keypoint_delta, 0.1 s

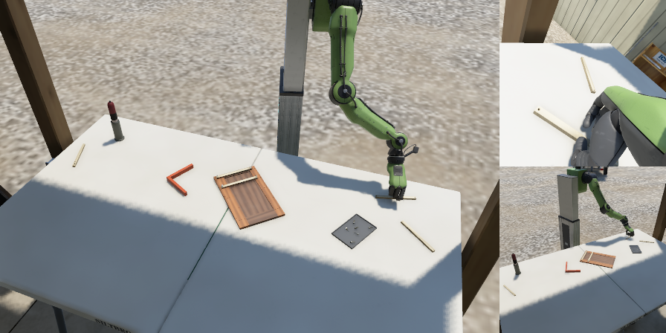R 573 1184 1200, 0 100 -1, -6 -1 -100, 8, tips 18 31 107, 18 63 108, 6 44 74, -10 40 66. Base. Camera 1197, -1 65 76, 100 1 0

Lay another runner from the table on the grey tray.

R501510498500500506500501497t500500500i500500500m500500500r500500500 B500500500
